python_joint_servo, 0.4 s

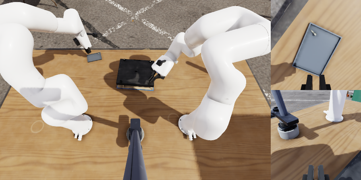R joints 57 17 -49 132 55 97 -159, 307 -104 145, -65 64 -41, 70 71 1, 6. L joints -26 22 26 112 -13 48 -43, 589 354 100, 0 0 -100, -76 -65 0, 10. Head 0 63. Camera -97 0 788, 45 0 -89, 0 -100 0
right.servo_j([0.989, 0.305, -0.853, 2.312, 0.953, 1.700, -2.773])
right.gripper.move(0.006)
left.servo_j([-0.462, 0.392, 0.451, 1.962, -0.224, 0.838, -0.756])
left.gripper.move(0.010)
head.move(-0.001, 1.100)

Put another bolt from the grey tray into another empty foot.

right.servo_j([0.789, 0.527, -0.773, 2.301, 1.165, 1.878, -2.902])
right.gripper.move(0.000)
left.servo_j([-0.462, 0.393, 0.451, 1.960, -0.224, 0.839, -0.756])
head.move(-0.003, 1.100)
